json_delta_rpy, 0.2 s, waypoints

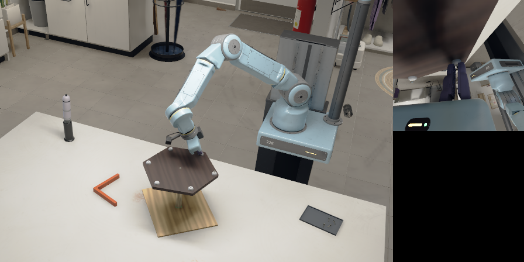R 489 -272 221, -28 35 -89, -86 -50 7, 6. Base. Camera 1855 178 1266, -79 -27 -56, -36 93 6

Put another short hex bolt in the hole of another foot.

{"arm": {"position": {"x": 0.0, "y": 0.2, "z": -2.4}, "rotation": {"roll": -0.7, "pitch": 0.0, "yaw": 0.1}, "grip": 0.00}, "base": {"forward": 0.1, "left": 0.5, "turn_left": 0.0}}
